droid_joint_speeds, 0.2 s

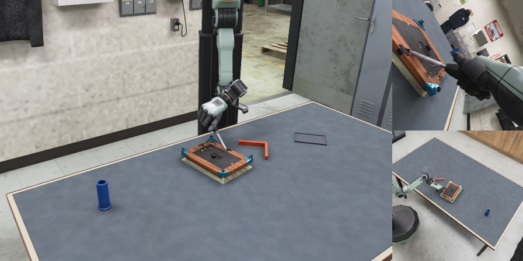R joints -3 10 112 -51 -81 23, 611 -157 86, 4 -53 -85, 75 -54 38, 0, tips 79 116 94, 28 41 93, 7 36 75, -15 36 68. Torso joints 537. Base. Camera 2132 -265 836, -90 5 -44, 5 100 1

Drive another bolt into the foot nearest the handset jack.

[-0.10, 0.26, -0.18, -0.18, -0.27, -0.40, 1.00, 0.000, 0.000, 0.000, 0.000, 0.000, 0.000, 0.000, 0.000, 0.000, 0.000, 0.000, 0.000, 0.000, 0.000, 0.000, 0.00]
